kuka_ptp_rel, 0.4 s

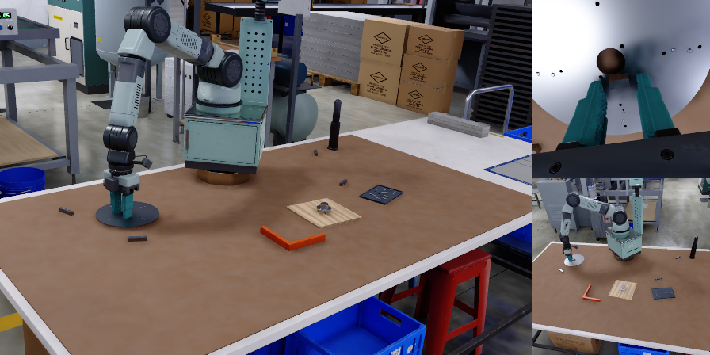R joints 31 59 7 101 -18 21 19, 431 -233 23, -1 0 -100, 47 88 0, 32. Camera 1976 261 739, -94 -5 -35, -8 99 7

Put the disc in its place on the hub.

PTP_REL {A1 -0.21, A2 0.42, A3 -0.17, A4 -0.04, A5 0.00, A6 -0.40, A7 0.12}
